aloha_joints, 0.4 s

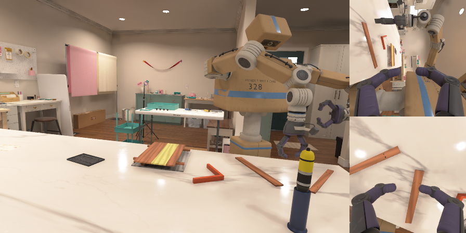R joints 103 -4 -130 68 -54 25 -111, 454 -102 109, 0 0 -100, 13 -99 0, 45, tips 0 -31 131, 0 30 130. L joints 72 68 -113 112 12 46 -122, 309 146 260, 0 -100 0, 0 0 100, 30, tips 0 24 130, 0 -23 131. Torso joints 509. Base. Camera 1126 -711 378, -97 20 -16, 20 98 4
[1.254, 1.186, -1.965, 1.963, 0.208, 0.808, -2.126, 0.24, 0.000, 0.024, 0.130, 0.000, -0.023, 0.131, 1.791, -0.076, -2.276, 1.189, -0.950, 0.440, -1.935, 0.35, 0.000, -0.031, 0.131, 0.000, 0.030, 0.130, 0.509, 0.000, 0.000, 0.000]

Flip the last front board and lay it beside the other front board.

[1.253, 1.190, -1.965, 1.962, 0.209, 0.814, -2.127, 0.24, 0.000, 0.024, 0.130, 0.000, -0.023, 0.131, 1.792, -0.080, -2.275, 1.188, -0.952, 0.440, -1.932, 0.36, 0.000, -0.031, 0.131, 0.000, 0.030, 0.131, 0.509, 0.000, -0.001, -0.103]
